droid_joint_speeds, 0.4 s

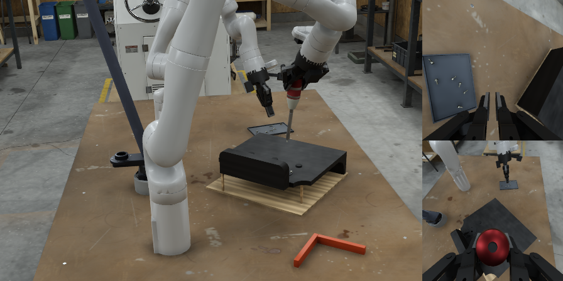R joints 12 19 6 93 -43 80 -74, 424 -78 329, -20 62 -76, 97 21 -8, 37. L joints -58 34 -44 130 -14 18 26, 418 342 105, 26 -39 -88, 7 -90 42, 10. Camera 100 -1606 814, 5 92 -38, 100 -7 -4

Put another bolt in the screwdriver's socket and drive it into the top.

[-0.15, -0.02, -0.01, 0.12, 0.30, 0.09, 0.64, 0.68, 0.16, -0.07, 0.23, 0.00, -0.26, 0.02, -0.44, 0.88]
